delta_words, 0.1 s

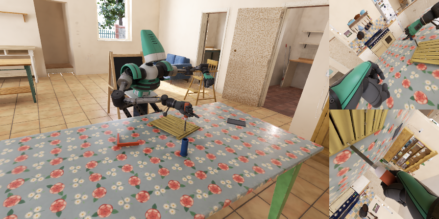R 204 485 1103, 46 9 -89, 87 17 47, 0, tips 33 78 94, 29 110 121, 5 34 71, -9 30 68, -21 28 66. L 388 416 1537, 6 97 -25, -21 26 94, 3, tips 18 -34 107, 18 -60 108, 6 -43 74, -10 -40 66, -21 -39 59. Base. Camera 1424, 2 38 92, 100 -6 0

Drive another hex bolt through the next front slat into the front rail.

R down 1 tipaway 0t500503498i499500500m500510483r499512482l498512481 L right 0 close 1t500500500i500501500m500500500r500500500l500500500 B500500500
